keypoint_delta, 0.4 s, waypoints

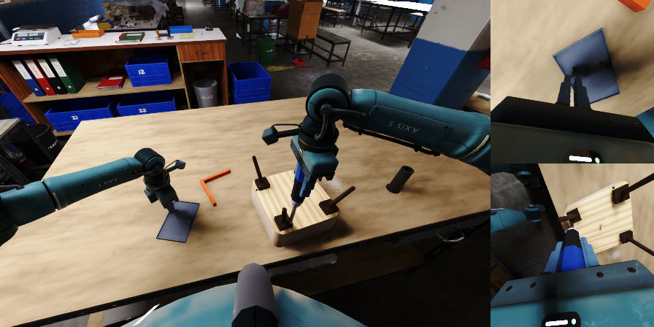R 130 352 305, 0 100 0, -15 0 99, 31. L -251 572 397, 1 100 1, 66 0 -75, 8. Base. Head 2 43. Camera 611, 0 68 73, 100 0 0

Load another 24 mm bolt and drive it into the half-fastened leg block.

R500505500495500531505500469 L500500500503501497497501504 B500500500 E501500
